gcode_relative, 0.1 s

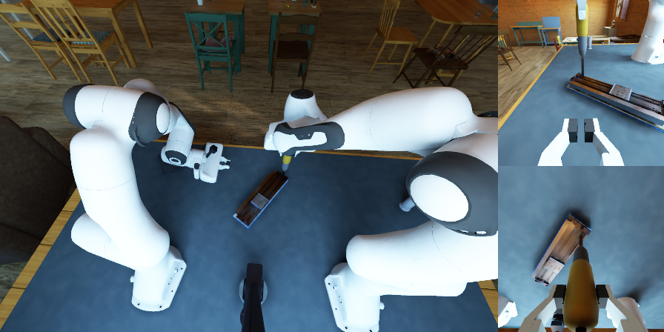R 477 -101 231, -1 0 -100, 3 -100 0, 35. L 481 160 120, 0 -99 -17, -100 0 -2, 8. Camera -87 7 904, 58 5 -81, 9 -100 0

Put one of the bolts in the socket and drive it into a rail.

T1 G91 G1 X0.0 Y0.1 Z0.0 A0.0 B0.0 C0.0 S0.0
T2 G91 G1 X1.3 Y14.2 Z-2.2 A3.4 B-4.2 C-1.0 S8.9
